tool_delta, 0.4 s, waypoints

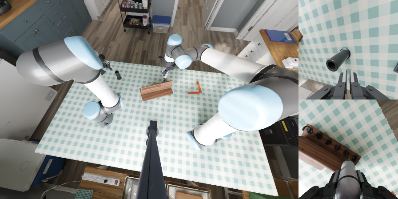R 140 648 547, -1 100 1, 67 0 74, 35. L -372 714 654, 39 92 5, -89 36 29, 6. Camera 842, 0 91 42, 100 0 0

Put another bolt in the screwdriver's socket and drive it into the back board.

R500500499500500500491 L495601502478515550502
